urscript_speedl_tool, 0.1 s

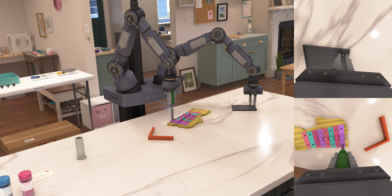R 104 534 1731, -1 100 1, -58 0 -82, 29. L 630 655 1940, -1 100 -1, 98 1 -18, 12. Base. Camera 1434, -2 28 96, 100 7 0

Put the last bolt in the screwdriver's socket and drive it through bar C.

speedl(in_tool([-0.001, 0.003, 0.003, 0.00, 0.00, 0.00]), a=5) # right
rq_move(255) # right
speedl(in_tool([0.000, 0.000, 0.000, 0.00, 0.00, 0.00]), a=5) # left
rq_move(235) # left
set_base([0.000, 0.000, 0.00])
